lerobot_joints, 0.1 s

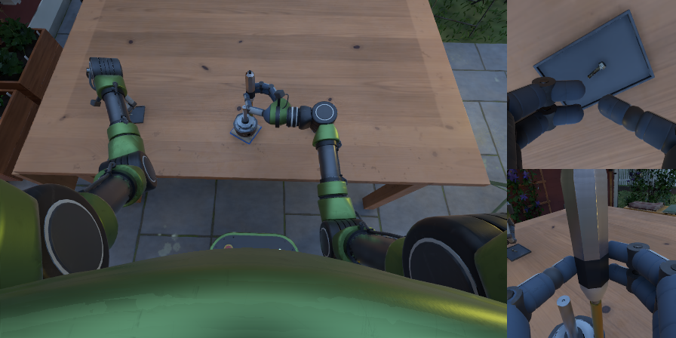R joints -5 4 93 84 -82 12, 591 24 195, 69 72 -11, 72 -69 1, 22, tips 0 -19 144, 12 20 146, -12 20 145. L joints 23 28 68 -26 -65 -138, 625 505 49, 0 0 -100, 48 88 0, 11, tips 0 14 129, 12 -14 130, -12 -13 130. Torso joints 606. Base. Camera 89 3 825, 36 1 -93, 3 -100 0
{"right_j1.pos": -5.1, "right_j2.pos": 4.0, "right_j3.pos": 93.2, "right_j4.pos": 83.5, "right_j5.pos": -82.0, "right_j6.pos": 11.5, "right_grip.pos": 18, "right_thumb_x.pos": 0.0, "right_thumb_y.pos": -19.4, "right_thumb_z.pos": 143.6, "right_index_x.pos": 11.5, "right_index_y.pos": 19.8, "right_index_z.pos": 145.7, "right_middle_x.pos": -11.5, "right_middle_y.pos": 19.8, "right_middle_z.pos": 145.5, "left_j1.pos": 23.4, "left_j2.pos": 28.1, "left_j3.pos": 68.0, "left_j4.pos": -25.9, "left_j5.pos": -64.9, "left_j6.pos": -137.9, "left_grip.pos": 8, "left_thumb_x.pos": 0.0, "left_thumb_y.pos": 14.2, "left_thumb_z.pos": 129.2, "left_index_x.pos": 11.5, "left_index_y.pos": -13.6, "left_index_z.pos": 130.3, "left_middle_x.pos": -11.5, "left_middle_y.pos": -13.3, "left_middle_z.pos": 130.5, "t1.pos": 605.5, "forward.pos": 0.0, "left.pos": 0.0, "turn_left.pos": 0.0}

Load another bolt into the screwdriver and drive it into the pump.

{"right_j1.pos": -5.0, "right_j2.pos": 4.0, "right_j3.pos": 92.8, "right_j4.pos": 83.4, "right_j5.pos": -82.0, "right_j6.pos": 11.4, "right_grip.pos": 6, "right_thumb_x.pos": 0.0, "right_thumb_y.pos": 3.9, "right_thumb_z.pos": 133.3, "right_index_x.pos": 11.5, "right_index_y.pos": -1.0, "right_index_z.pos": 136.9, "right_middle_x.pos": -11.5, "right_middle_y.pos": 0.6, "right_middle_z.pos": 138.3, "left_j1.pos": 23.4, "left_j2.pos": 28.2, "left_j3.pos": 67.9, "left_j4.pos": -25.9, "left_j5.pos": -64.9, "left_j6.pos": -137.9, "left_grip.pos": 8, "left_thumb_x.pos": 0.0, "left_thumb_y.pos": 14.3, "left_thumb_z.pos": 129.2, "left_index_x.pos": 11.5, "left_index_y.pos": -12.9, "left_index_z.pos": 130.2, "left_middle_x.pos": -11.5, "left_middle_y.pos": -13.3, "left_middle_z.pos": 130.4, "t1.pos": 605.3, "forward.pos": -0.2, "left.pos": 0.0, "turn_left.pos": 0.0}
